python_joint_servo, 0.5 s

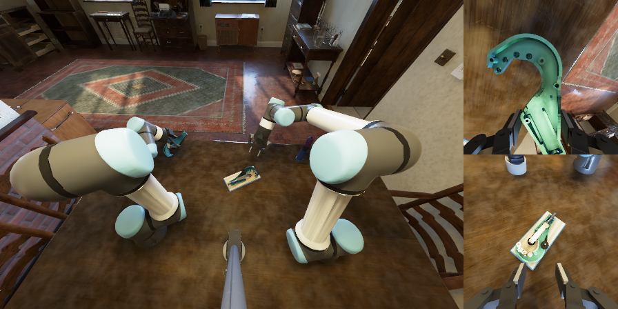R joints 12 17 97 92 68 29, 490 -94 164, -43 30 -85, 39 91 12, 45. L joints -27 -4 136 148 62 -92, 545 394 148, 44 -30 -85, 86 41 30, 56. Camera -85 5 857, 61 4 -79, 6 -100 0
right.servo_j([0.216, 0.301, 1.697, 1.605, 1.178, 0.510])
right.gripper.move(0.045)
left.servo_j([-0.480, -0.065, 2.370, 2.590, 1.081, -1.610])
left.gripper.move(0.056)

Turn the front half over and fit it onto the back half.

right.servo_j([0.159, 0.482, 1.434, 1.254, 1.033, 0.518])
left.servo_j([-0.330, -0.072, 2.549, 3.105, 0.889, -1.171])
left.gripper.move(0.046)
